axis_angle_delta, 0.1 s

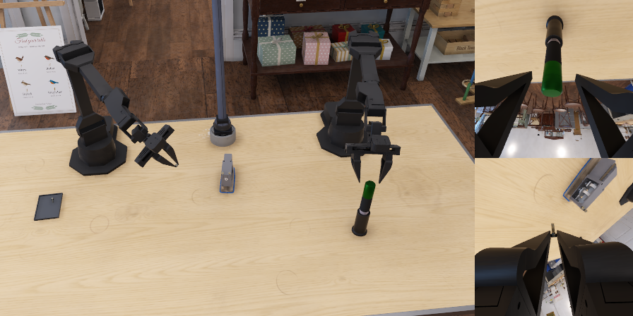R 326 -174 169, 14 63 -76, -56 68 47, 8. L 496 395 200, 48 -8 -87, 16 99 0, 56. Camera 1480 -94 1152, -76 8 -64, 10 99 0

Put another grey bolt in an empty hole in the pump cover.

right position: -0.7 2.2 0.0; rotation: 0.10 -0.51 0.85 8.3; gripper: 0.0
left rotation: 0.52 0.64 -0.57 0.1
